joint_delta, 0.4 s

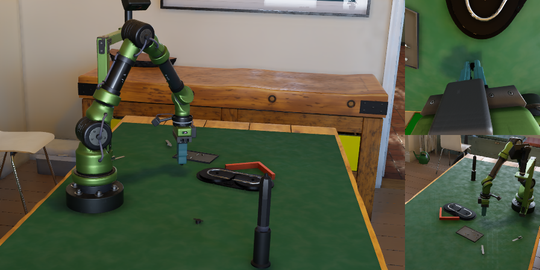R joints -36 22 20 119 -24 46 33, 215 284 814, 1 0 -100, 33 -94 1, 11. Camera 495 -1532 1449, -11 95 -29, 99 12 3

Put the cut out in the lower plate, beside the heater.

R597583535347433598181497
